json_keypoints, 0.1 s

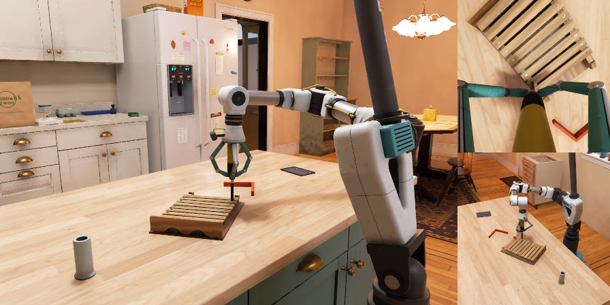R 574 -35 101, 3 3 -100, 77 -64 0, 20, tips 0 -17 166, 13 7 166, -15 7 166. Base. Camera -217 821 446, 67 -72 -20, -73 -68 -1
{"arm": {"points": [569.7, -38.9, 220.7, 558.3, -22.4, 100.7, 588.9, -47.8, 100.9], "thumb": [0.0, -17.2, 165.7], "index": [12.9, 6.7, 165.6], "middle": [-15.4, 7.3, 165.7]}, "base": [0.0, 0.0, 0.000]}

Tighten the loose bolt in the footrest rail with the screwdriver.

{"arm": {"points": [569.5, -37.1, 220.6, 564.0, -27.3, 100.5, 583.0, -43.2, 100.9], "thumb": [0.0, 5.7, 149.7], "index": [-7.1, -6.3, 149.6], "middle": [9.5, -10.0, 144.7]}, "base": [0.0, -0.1, 0.000]}
